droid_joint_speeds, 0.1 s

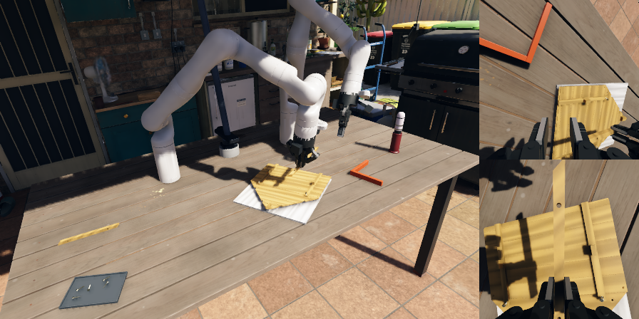R joints 39 51 5 64 -21 76 81, 462 79 131, -29 14 -95, 91 35 -23, 9. L joints 20 18 44 121 -47 55 18, 439 301 191, 19 -37 -91, 54 -73 41, 24. Camera 1196 -536 641, -80 39 -46, 47 88 -7

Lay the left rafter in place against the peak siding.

[-0.04, -0.18, -0.09, 0.44, 0.29, -0.30, 0.65, 1.00, 0.00, 0.00, 0.00, 0.00, 0.00, 0.00, 0.00, 0.72]
